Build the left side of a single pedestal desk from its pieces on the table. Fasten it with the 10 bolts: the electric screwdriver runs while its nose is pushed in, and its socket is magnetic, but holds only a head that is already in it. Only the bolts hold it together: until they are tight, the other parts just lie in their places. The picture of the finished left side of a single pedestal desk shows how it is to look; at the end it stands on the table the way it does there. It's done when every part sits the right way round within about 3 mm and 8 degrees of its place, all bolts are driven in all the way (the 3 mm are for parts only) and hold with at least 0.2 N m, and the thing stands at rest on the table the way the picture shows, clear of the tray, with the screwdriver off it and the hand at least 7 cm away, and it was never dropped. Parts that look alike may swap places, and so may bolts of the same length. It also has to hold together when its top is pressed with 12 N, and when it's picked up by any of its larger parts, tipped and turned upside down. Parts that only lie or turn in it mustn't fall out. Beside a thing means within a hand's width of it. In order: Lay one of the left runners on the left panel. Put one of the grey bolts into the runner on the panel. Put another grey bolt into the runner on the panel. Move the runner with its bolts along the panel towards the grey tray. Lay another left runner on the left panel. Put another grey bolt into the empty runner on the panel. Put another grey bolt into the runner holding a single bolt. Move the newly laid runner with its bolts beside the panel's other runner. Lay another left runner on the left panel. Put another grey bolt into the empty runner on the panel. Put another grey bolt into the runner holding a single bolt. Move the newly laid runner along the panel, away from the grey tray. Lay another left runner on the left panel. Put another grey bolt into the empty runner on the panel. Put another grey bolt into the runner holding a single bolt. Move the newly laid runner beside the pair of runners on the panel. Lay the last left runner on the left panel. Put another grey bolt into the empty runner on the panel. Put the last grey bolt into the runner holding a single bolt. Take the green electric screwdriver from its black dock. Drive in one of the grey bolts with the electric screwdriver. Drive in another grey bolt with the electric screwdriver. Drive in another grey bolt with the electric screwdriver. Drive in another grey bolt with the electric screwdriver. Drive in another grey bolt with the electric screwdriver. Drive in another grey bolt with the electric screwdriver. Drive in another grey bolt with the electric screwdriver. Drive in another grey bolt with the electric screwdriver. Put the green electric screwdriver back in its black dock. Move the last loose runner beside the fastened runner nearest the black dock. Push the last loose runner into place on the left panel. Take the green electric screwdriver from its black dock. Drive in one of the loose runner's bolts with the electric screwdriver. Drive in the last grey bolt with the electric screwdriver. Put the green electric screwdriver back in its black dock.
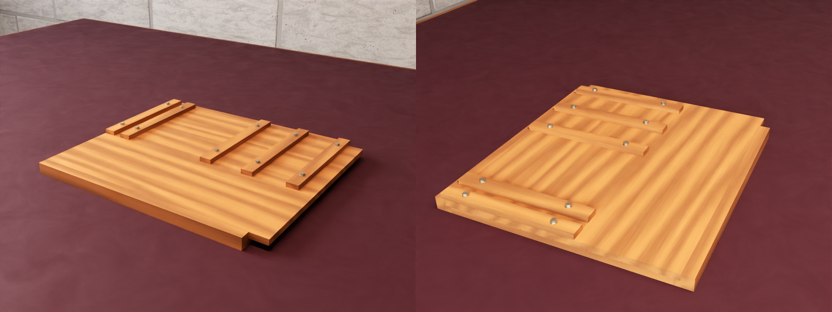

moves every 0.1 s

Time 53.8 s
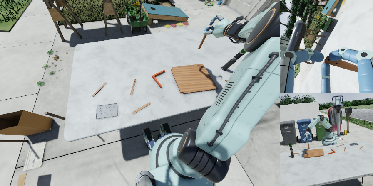C562 R614588421485535592506594465015t500486631i514506632m485506632e577531299 E486562

hold
hold
hold
hold
hold
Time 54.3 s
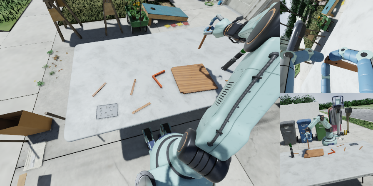C562 R614588421485535592506594465015t500486631i514506632m485506632e576531299 E486562

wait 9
R500501500
R500507500
R499515499
R499525499
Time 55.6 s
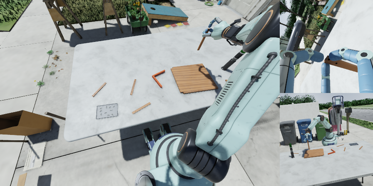C562 R614592421485535592506594465015t500486631i514506632m485506632e577531300 E486562

R499533498
R499537498
R499537499
R498537498500501500500
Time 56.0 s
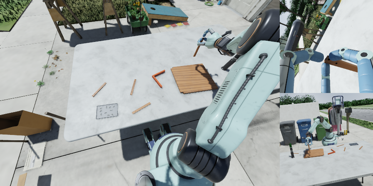C562 R614609420485535592505594465015t500486631i514506632m485506632e579537304 E486562

R498537496
R500534491
R502531486
R504524479
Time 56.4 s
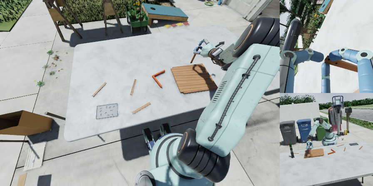C562 R614623415486536592505593465015t500486631i514506632m485506632e582542308 E486562

R504517473
R505509468
R506502465
R505500464
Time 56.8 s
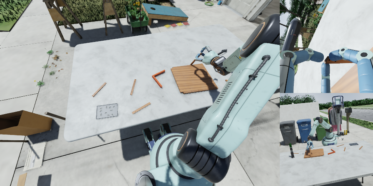C562 R616626400486535592505594465015t500486631i514506632m485506632e584539304 E486562

R505501465
R505505466499499500500
R505509466498499500500
R505513467497500499500
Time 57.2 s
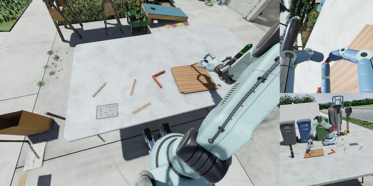C562 R618629385486537592505593463015t500486631i514506632m485506632e586535299 E486562

R505517469497500499500
R505522472496499500500
R505525474496500500500
R504527476496500500500
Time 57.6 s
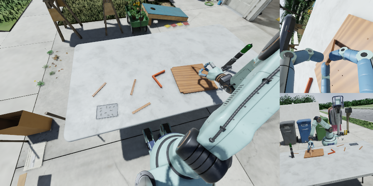C562 R620639373486542590506591459015t500486631i514506632m485506632e591536297 E486562

R504529479496500500500
R504531483496500499500
R503532486497500499500
R502528490497500499500
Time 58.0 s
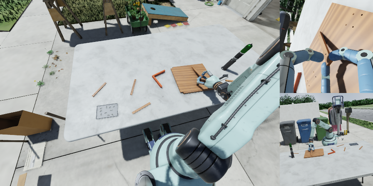C562 R621653365486546588507589454015t500486631i514506632m485506632e598543298 E486562

R501520494497500500500
R500511497
hold
hold
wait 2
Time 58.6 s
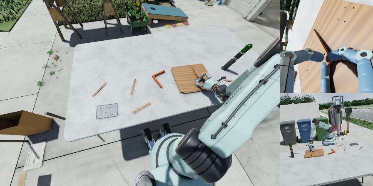C562 R621656364486548587507588452014t500486631i514505632m485506632e600546299 E486562

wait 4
Rt500499501i497501499m503501499
Rt500498501i499502500m501502500
Rt500496501i501504500m499503500
Ri502504501m498503501
Rt500498501i502504501m498504501
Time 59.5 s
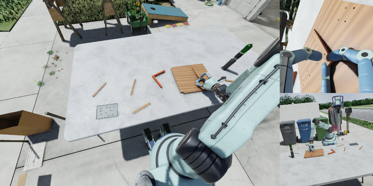C562 R621656364486548587507588452018t500482632i515507632m484507632e600546299 E486562

Rt500498501i503505501m497504501
Rt500495500i507507501m494506501
Ri508508501m494507501
Rm494507501
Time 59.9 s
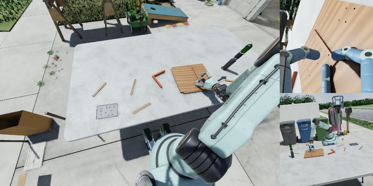C562 R621656364486548587507588452028t500477632i519509631m481510632e600546299 E486562

Rt500499500i506507502
R500501499i505507502m496506501
R500498497500500500500
R501492496499498497500i503507502m498505502
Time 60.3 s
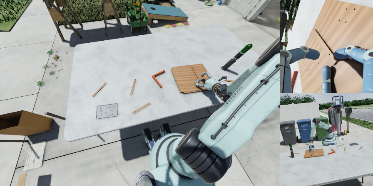C562 R621655363486549586508587452036t500477632i523514633m477514632e599545299 E486562

R501486495498496493500t500498500i503505501m497504501
R501484498495491485500i500499500m500499500
R502487503491485476500t500499500i498496499m501497499
R502490507489481472500
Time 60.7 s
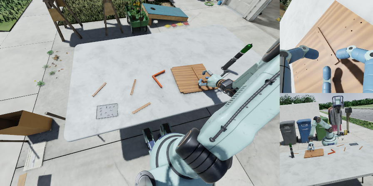C562 R622649363487560579540576448037t500475632i523515633m477514633e594537295 E486562

R501491508489479471500t500498500i499498499m500499499
R501491508489477472500
R501490509488475473500
R501490509487473474500
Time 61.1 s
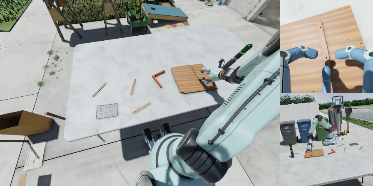C562 R623645366490578562583542462037t500473633i523513632m477514632e586531295 E486562

R502491509487472476500t500498500i502501500m498501500
R502491509487472479500
R501491509487470480500
R501492508487469482500
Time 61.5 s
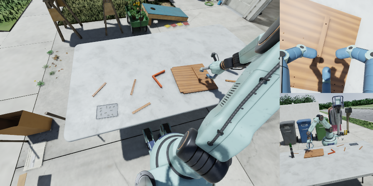C562 R624642370493590542600507500041t500471633i525514632m475515632e581530296 E486562

R500493508486468484500t500498500i502501500m498501500
R501493508485468486500
R501493508485467487500
R501492509485465490500
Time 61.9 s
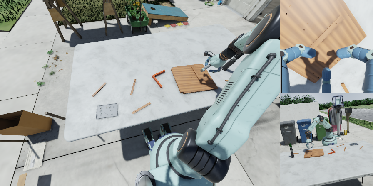C562 R625638373497598519587493549045t500469633i526515632m473516632e579533301 E486562

R501492508485465492500
R502494507487471494500
R501495505490479497500
R500497502494488499500
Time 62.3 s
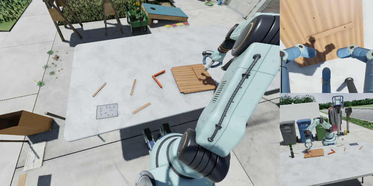C562 R625636375500600501561499580045t500469633i526515632m473516632e580541307 E486562

hold
R499500501500499500500
hold
R500501500
hold
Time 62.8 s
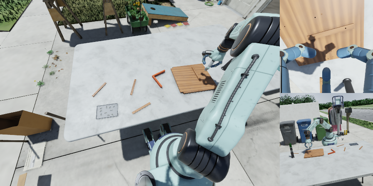C562 R625636375500600500559500581045t500469633i526515632m473516632e580541308 E486562

hold
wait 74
R499500500
R494500498500499500500
R488500495500498500500t500497502i503502502m498501502
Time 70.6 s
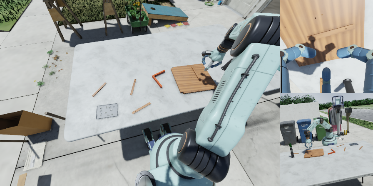C562 R624636375500600500558500581045t500469633i526515632m473516632e580541308 E486562

R479500490500496500500
R470501486500494500500t500497503i504502505m496502505
R460501482500492500500t500497503
R454501479499491500500i504502505m496502505
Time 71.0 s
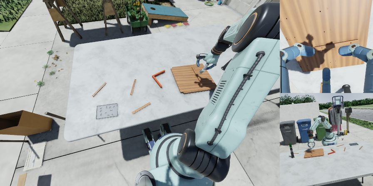C562 R611636369501600500551499586054t500466636i531518637m469518637e572532303 E486562

R452501478499490500500t500497504m497502504
R452502479500491500500t500496504i503502504m497502504
R452502479500491501500t500496505i503502504m497502504
R453502479499491501500i503502504m497502504
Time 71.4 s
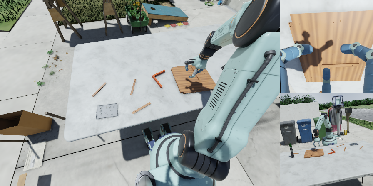C562 R590637360501600501538499593064t500461641i535520642m465520642e561523296 E486562

R453501478499490500500t500495506i503502505m497502505
R453501478500490500500t500495504i503502503m497501503
R453501478500491501500t500495503i503502502m497502502
R454502478499491501500t500494500i504502500m496502500
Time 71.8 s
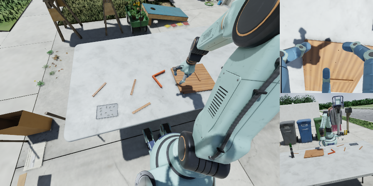C562 R569637350501600501524499597074t500455647i539523646m461522646e551517287 E486562

R453502478499491501500i504502500
R452502479499491501500t500495500i505502500m496503500
R453501479499491501500i503502500m496502500
R453501479500491501500t500495500i504503500m495503500
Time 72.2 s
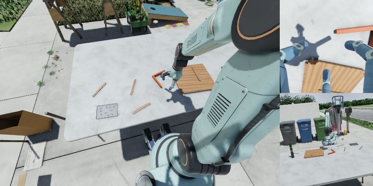C562 R548638340501600500510500600085t500449647i544525646m456525646e545513280 E486562

R452502478500491501500i503502500
R452502478500490501500t500495500i505503500m495503500
R453501478499490501500
R453501478499491501500t500495500i505503500m496502500
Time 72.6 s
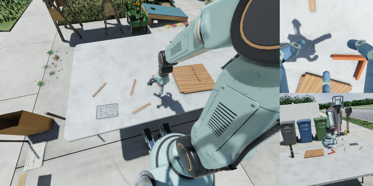C562 R527639331501600500495500600096t500444647i548528646m451528646e540511275 E486562

R453502478500491501500
R452501479500491501500t500495500i504502500m496502500
R452501479499491501500
R452502479499491501500t500496500i503502500m496502500
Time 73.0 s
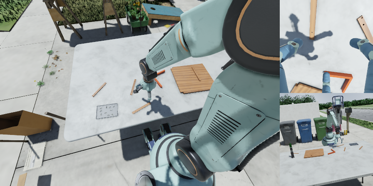C562 R506639321501600501481499598106t500439647i553530647m447530647e535511273 E486562

R451502478499490501500t500497500i504502500m496502500
R451501478499490501500t500496500i504502500m496502500
R452501479500491501500t500496500i504502500m496502500
R452502479500491501500t500496500i504502500m497502500
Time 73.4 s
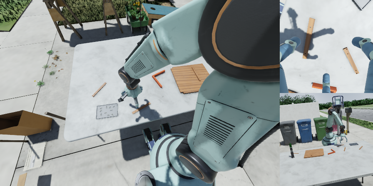C562 R484640311501600501467500594116t500434647i557533647m443533647e528512273 E486562

R452502480499491501500t500496500i504502500m496503500
R452502480499491501500t500496500i504502500m496502500
R452502480499491501500t500496500i504502500m496502500
R453501479499491501500t500496500i504502500m496502500
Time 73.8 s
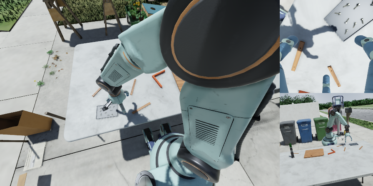C562 R464641302501600500454500589126t500429647i562535647m438535647e517516274 E486562

R452501479500490501500t500496500i504502500m496502500
R453501480500490501500t500496500i503502500m496502500
R458502481499492501500t500496500i503502500m497502500
R465502484499494501500
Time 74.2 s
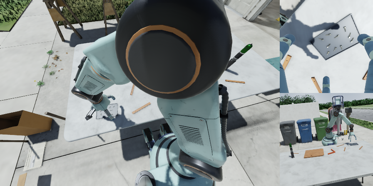C562 R444641293501600500442500581138t500423647i567538647m433538647e505521273 E486562

R475501489500495501500
R484500493
R493500497500499500500
hold
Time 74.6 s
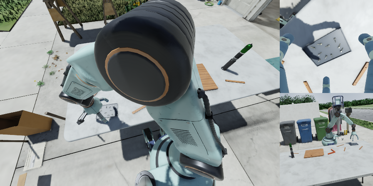C562 R436642289501600501438500578140t500422647i568539647m432539647e500524272 E486562

R500500500
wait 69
Rt500502500i499500500m501500500
R499502501t500507502i492496503m508495503
R498503502t500514503i482490504m518490504
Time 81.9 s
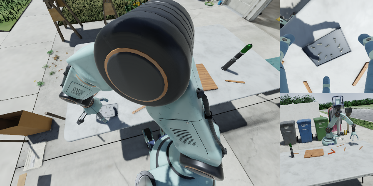C562 R436642290500600500438500578135t500424647i566538647m434538647e500524272 E486562

R497505504500502501500t500524503i469482503m531482503
R497507505500503501500t500522501i471483500m529483500
R495509507500503500500t500524498i470483495m530483495
R494510508500504500500t500522494i473485488m527485488
